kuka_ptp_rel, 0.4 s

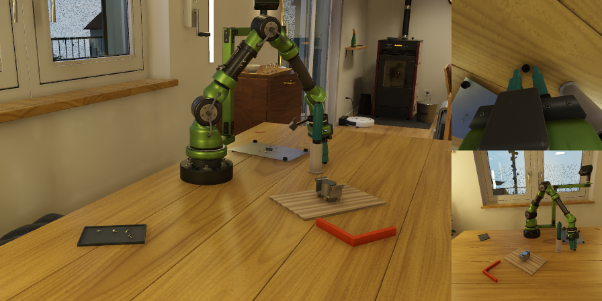R joints -38 32 13 111 -27 34 16, 288 320 783, 13 10 -99, 64 -77 0, 26. Camera 716 -1305 1244, -43 87 -26, 90 45 1

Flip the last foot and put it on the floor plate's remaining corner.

PTP_REL {A1 -0.17, A2 0.79, A3 -0.31, A4 0.27, A5 -0.09, A6 -1.46, A7 0.62}
